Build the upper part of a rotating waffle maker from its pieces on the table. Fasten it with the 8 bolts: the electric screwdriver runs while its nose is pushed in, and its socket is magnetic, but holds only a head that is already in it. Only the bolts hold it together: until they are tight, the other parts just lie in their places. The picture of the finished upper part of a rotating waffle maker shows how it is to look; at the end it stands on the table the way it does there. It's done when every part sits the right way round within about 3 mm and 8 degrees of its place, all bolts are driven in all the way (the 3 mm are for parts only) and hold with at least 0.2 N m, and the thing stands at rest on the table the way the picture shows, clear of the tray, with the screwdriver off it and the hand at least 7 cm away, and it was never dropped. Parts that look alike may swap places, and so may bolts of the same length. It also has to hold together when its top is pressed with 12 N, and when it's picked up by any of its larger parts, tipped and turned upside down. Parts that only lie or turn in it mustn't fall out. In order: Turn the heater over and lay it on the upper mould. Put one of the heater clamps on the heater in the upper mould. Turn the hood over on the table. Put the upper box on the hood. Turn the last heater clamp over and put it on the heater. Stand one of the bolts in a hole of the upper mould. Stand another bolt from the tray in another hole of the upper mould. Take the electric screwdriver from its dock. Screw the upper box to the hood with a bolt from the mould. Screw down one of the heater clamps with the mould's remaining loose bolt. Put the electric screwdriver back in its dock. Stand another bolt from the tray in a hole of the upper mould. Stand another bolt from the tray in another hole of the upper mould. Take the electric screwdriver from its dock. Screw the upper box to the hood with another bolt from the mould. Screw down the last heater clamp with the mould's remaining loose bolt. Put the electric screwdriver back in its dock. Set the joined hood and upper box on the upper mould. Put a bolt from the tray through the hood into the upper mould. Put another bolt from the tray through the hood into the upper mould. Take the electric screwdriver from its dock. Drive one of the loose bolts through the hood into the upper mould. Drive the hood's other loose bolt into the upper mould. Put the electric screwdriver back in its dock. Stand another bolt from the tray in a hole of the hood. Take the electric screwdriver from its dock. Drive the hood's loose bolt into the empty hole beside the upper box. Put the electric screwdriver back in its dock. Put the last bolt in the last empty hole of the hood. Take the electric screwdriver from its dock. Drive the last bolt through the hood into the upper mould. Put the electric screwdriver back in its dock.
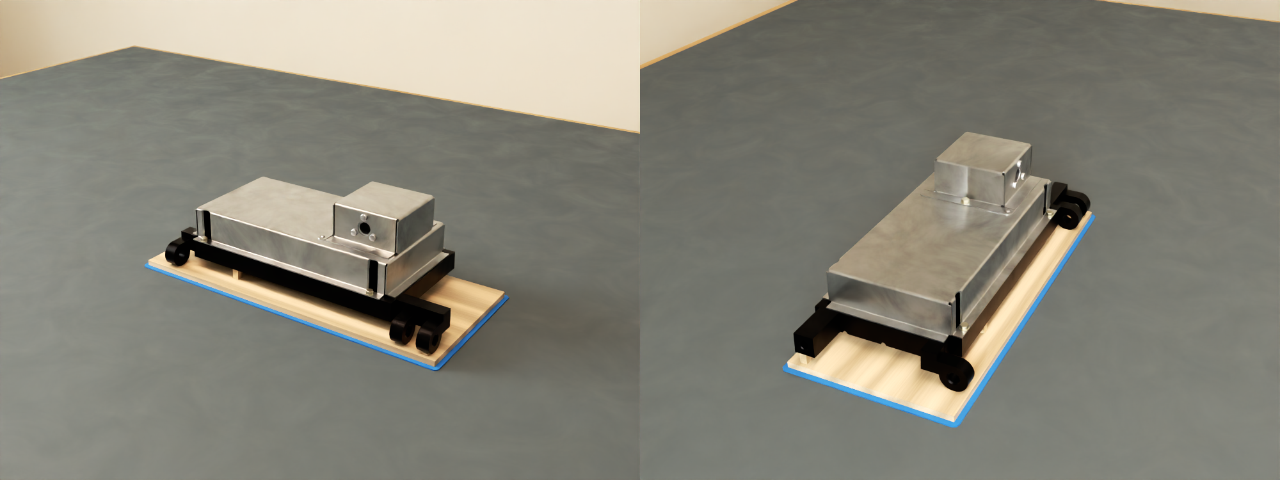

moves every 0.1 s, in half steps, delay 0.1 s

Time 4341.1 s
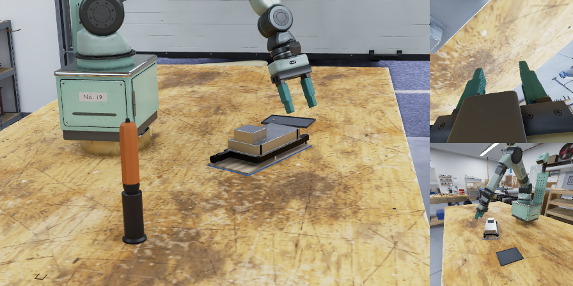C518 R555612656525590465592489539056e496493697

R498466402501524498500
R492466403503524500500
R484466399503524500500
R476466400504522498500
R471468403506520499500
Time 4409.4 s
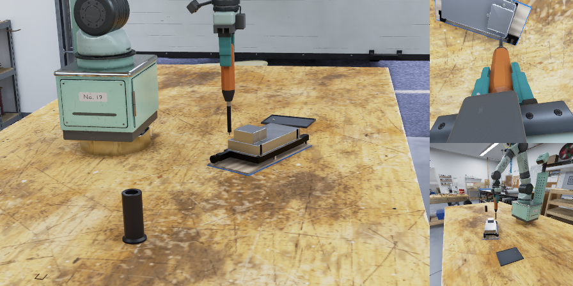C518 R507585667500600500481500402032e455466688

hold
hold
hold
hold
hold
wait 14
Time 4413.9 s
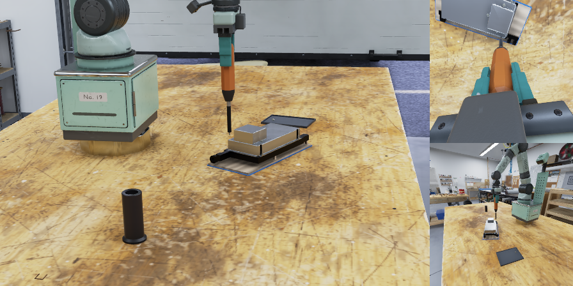C518 R507585667500600500481500402032e455466688

hold
hold
hold
hold
hold
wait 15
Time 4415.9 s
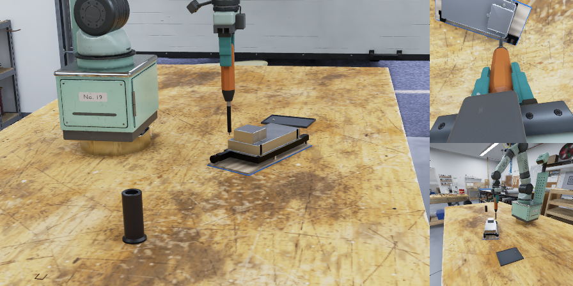C518 R507585667500600500481500402032e455466688

hold
hold
hold
hold
hold
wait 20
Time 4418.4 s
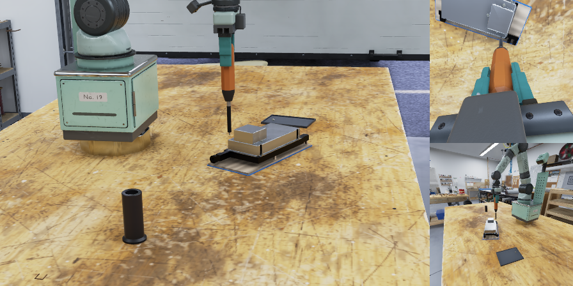C518 R507585667500600500481500402032e455466688

hold
hold
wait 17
R499500502
R499504502
R497512503
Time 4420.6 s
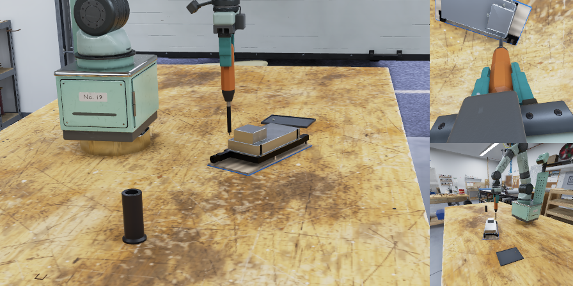C518 R507586668501600500481500402032e456467688

R496524505
R496530505498500499500
R496528502
R497520500
R500508500
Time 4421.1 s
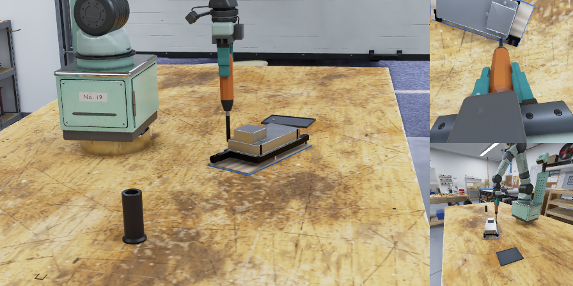C518 R506593668501600499481499402032e460468687

R500502500
hold
hold
hold
hold
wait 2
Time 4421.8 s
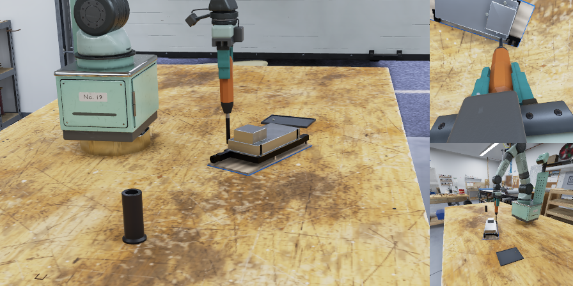C518 R506593668501600499481500402032e461469687

hold
hold
hold
hold
hold
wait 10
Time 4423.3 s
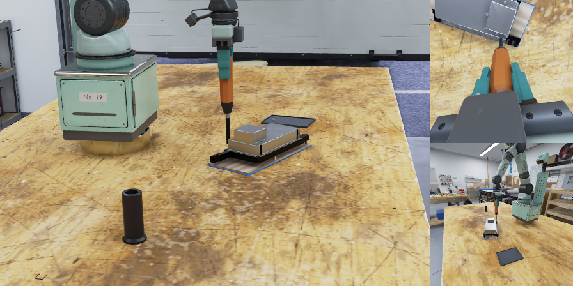C518 R506593668501600499481500402032e461469687

hold
hold
hold
hold
hold
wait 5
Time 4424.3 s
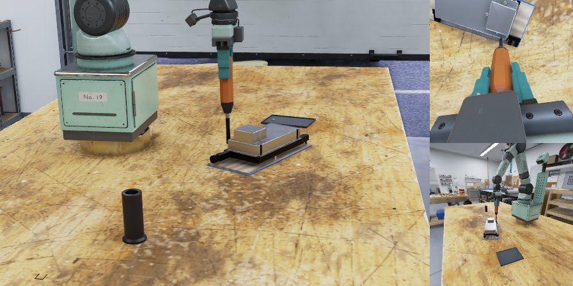C518 R506593668501600499481500402032e461469687

hold
hold
hold
hold
hold
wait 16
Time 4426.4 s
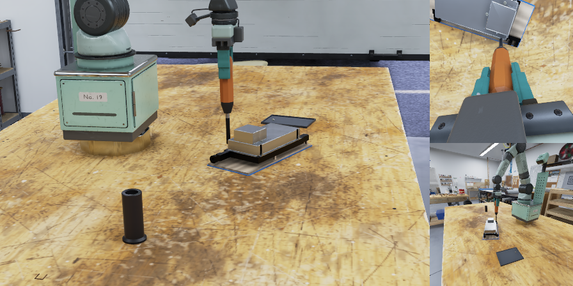C518 R506593668501600499481500402032e461469687

hold
hold
hold
hold
hold
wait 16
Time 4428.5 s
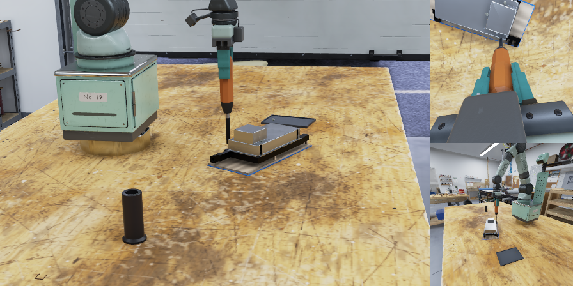C518 R506593668501600499481500402032e461469687

hold
hold
hold
hold
hold
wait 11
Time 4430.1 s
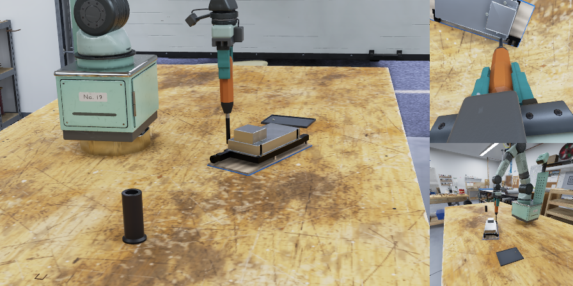C518 R506593668501600499481500402032e461469687

hold
hold
hold
hold
hold
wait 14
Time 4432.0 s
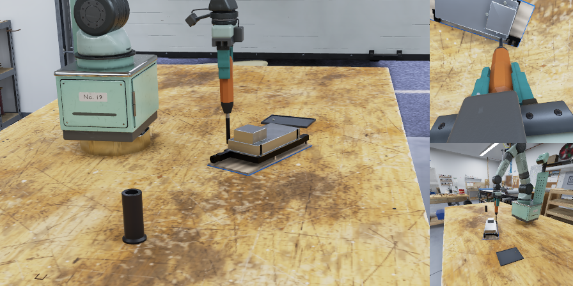C518 R506593668501600499481500402032e461469687

hold
hold
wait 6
R501498498
R505498497
R505498497
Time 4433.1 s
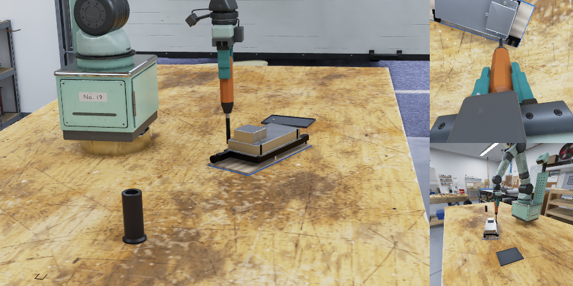C518 R507593668501600499481500402032e461469686

hold
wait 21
R500500500
R500502500
R500504500
R500504500
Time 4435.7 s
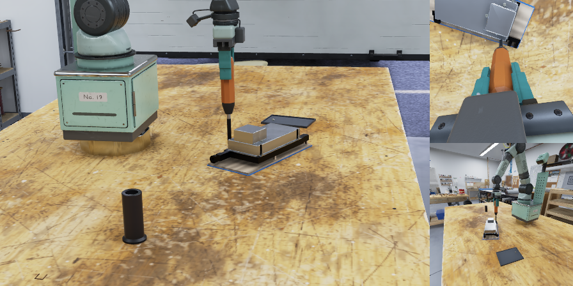C518 R507594668501600499481499402032e462469686

R500504500
R500502500
R500504500
hold
R500498500
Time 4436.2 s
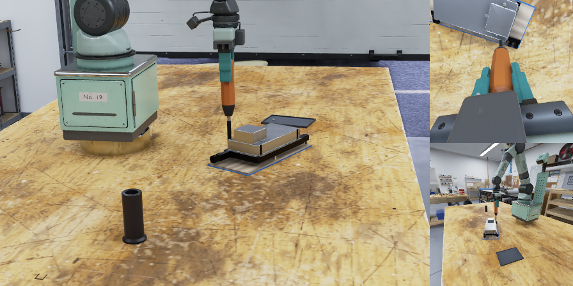C518 R507595668501600499481500402032e463470686

hold
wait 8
R502498501
R503500503
hold
hold
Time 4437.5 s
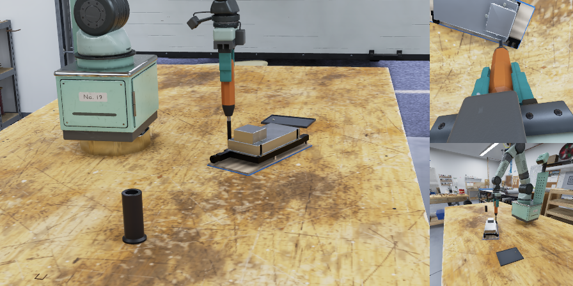C518 R507595668500600499481499402032e463470686

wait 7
R500500500
R497500497
R494500498
hold
hold
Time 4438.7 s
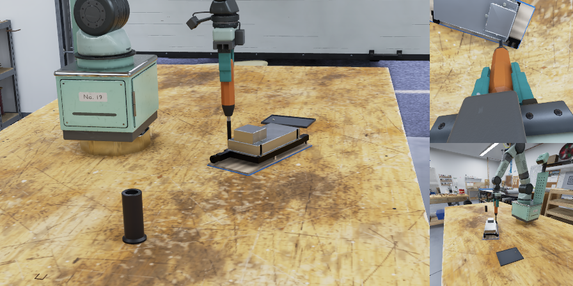C518 R507595668502600500481500402032e462469686

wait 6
R500502500
R502504501
R502506501
R502508501
R500510500
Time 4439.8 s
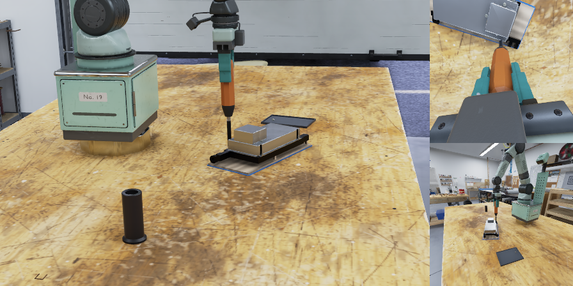C518 R507595668501600499481499402032e463470686

R500510500
hold
hold
hold
R500508500
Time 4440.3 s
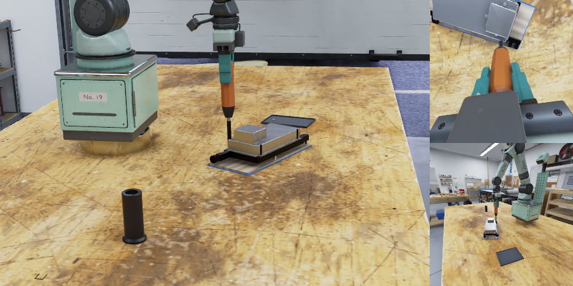C518 R507596668501600499481500402032e463470686

hold
hold
hold
hold
R500508500
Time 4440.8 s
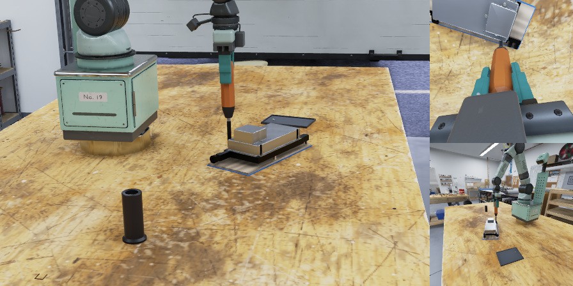C518 R507596668501600500482500402032e464470685

R499508502
hold
hold
R500508500
hold
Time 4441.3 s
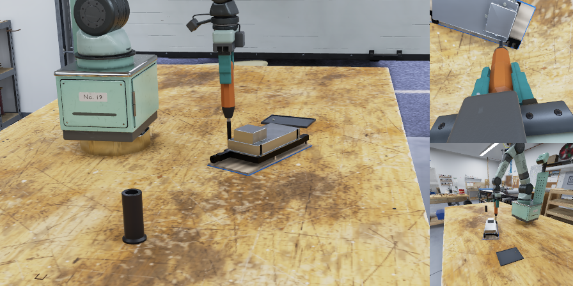C518 R507596668501600499482499402032e464470686

hold
hold
R500508500
hold
hold
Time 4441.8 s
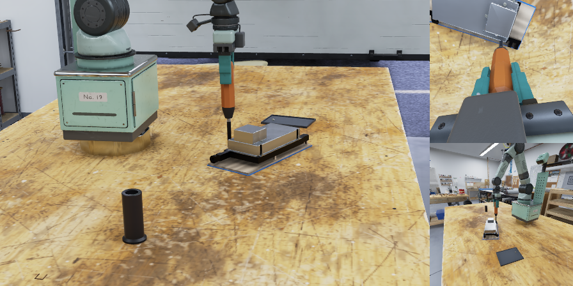C518 R507596668501600499482500402032e464470685

hold
hold
hold
hold
hold
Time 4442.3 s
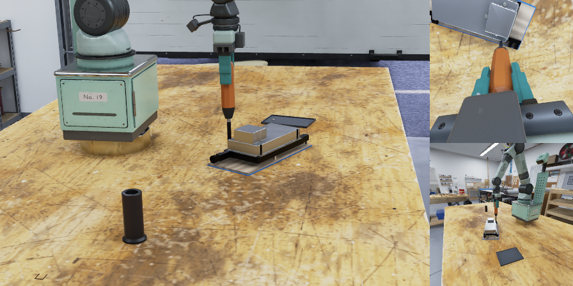C518 R507597668501600499481500402032e464470685

hold
hold
hold
hold
hold
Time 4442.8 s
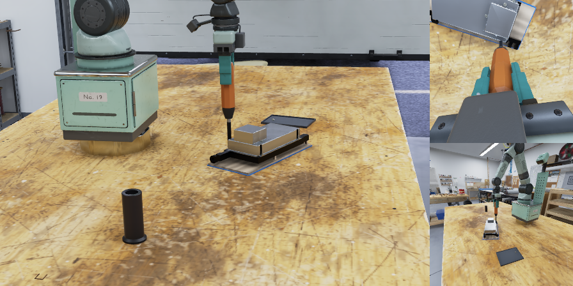C518 R507597668501600499482500402032e464470685

hold
hold
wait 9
R500500500
R500492500
R500488500
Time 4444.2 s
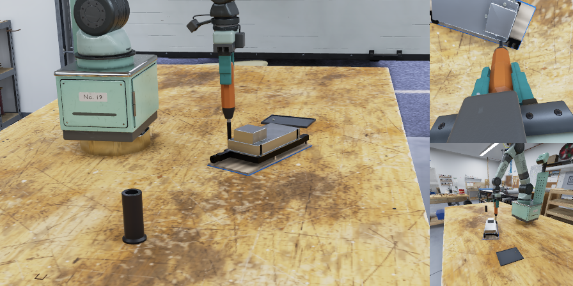C518 R507596668501600499482500402032e463470686

R500482500
R500466500
R500456500
R500456500
R502466501
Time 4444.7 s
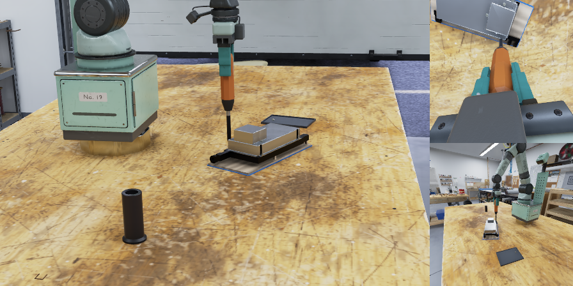C518 R507589668501600499481500402032e457467688

R502480501
hold
hold
hold
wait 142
R498492493500502500500
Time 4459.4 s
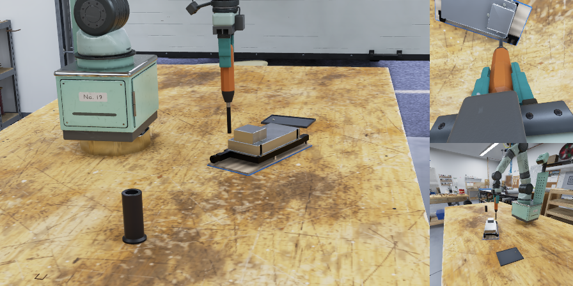C518 R507586668501600499481499402032e455466688

R494484485500504500500
R487470469500510500500
R479458449500516500500
R472454430500520500500
R468458419500522500500
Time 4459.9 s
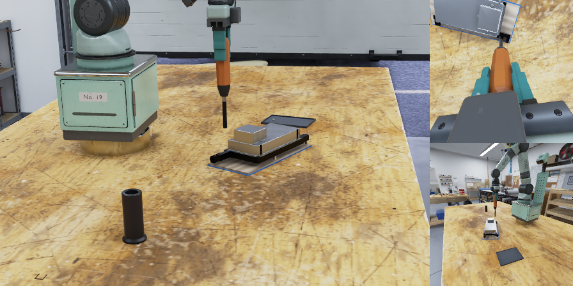C518 R502577656501600499469500405032e449465687

R464464411500524500500
R463468410500524500500
R463472410500522500500
R463474407500524500500
R462478404500524500500
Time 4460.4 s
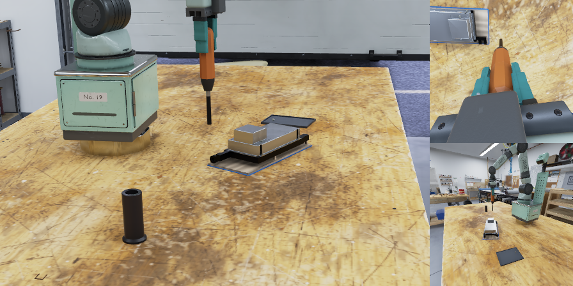C518 R492570632501600500449500414032e446465683

R465482404500524500500
R464484405499524502500
R462486404499524502500
R462488404498524499500
R464492405498522499500
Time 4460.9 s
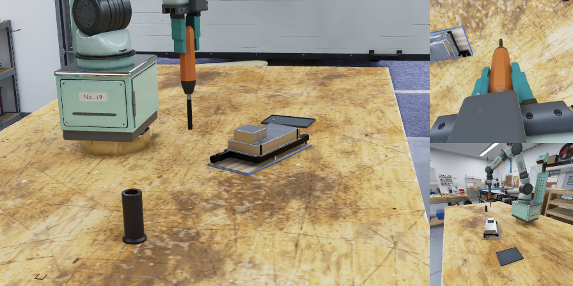C518 R482566607501600500432500427032e450468673

R462494404500524500500
R464494403500524500500
R462494404499524502500
R461496403499524502500
R462498404498524499500
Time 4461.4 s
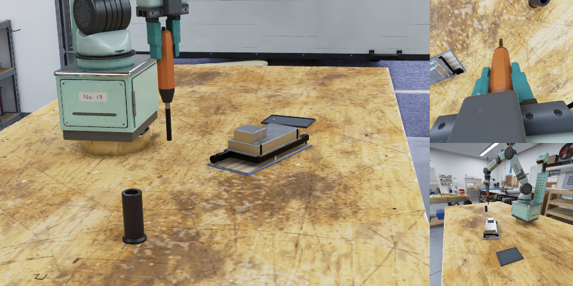C518 R472566584500600500419500441032e455475657

R463502407498524499500
R461506403499524502500
R464510403499524502500
R466512412498522499500
R465516422498518499500
